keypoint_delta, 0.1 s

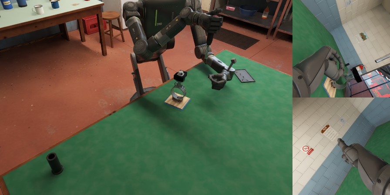R 374 365 989, 95 -6 -29, -30 -10 -95, 0, tips 65 95 80, 22 47 75, 5 43 73, -11 42 72, -29 50 75. L 347 686 979, -95 -24 -21, -21 -2 98, 0, tips 18 -40 106, 19 -53 108, 7 -44 68, -10 -41 61, -21 -41 55. Base. Camera 835, 0 64 77, 100 0 0

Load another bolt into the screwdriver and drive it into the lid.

R500499500500502500500502500t499500500i500501498m500501497r500501498l500500500 L500500500t501498499i500501499m500500499l499500499 B500500500
